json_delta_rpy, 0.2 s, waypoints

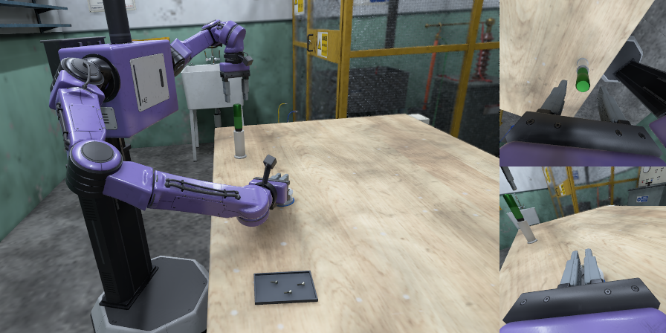R 544 -106 63, 18 98 -13, 98 -18 2, 12. L 335 213 227, 0 0 -100, -80 -60 0, 58. Camera 683 -969 469, -24 89 -38, 97 24 -5

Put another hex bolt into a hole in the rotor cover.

{"right": {"position": {"x": 3.3, "y": -54.4, "z": 18.9}, "rotation": {"roll": -6.7, "pitch": -6.6, "yaw": -14.2}, "grip": 0.17}, "left": {"position": {"x": -0.5, "y": -0.3, "z": 0.3}, "rotation": {"roll": 0.0, "pitch": -0.1, "yaw": 0.0}}}
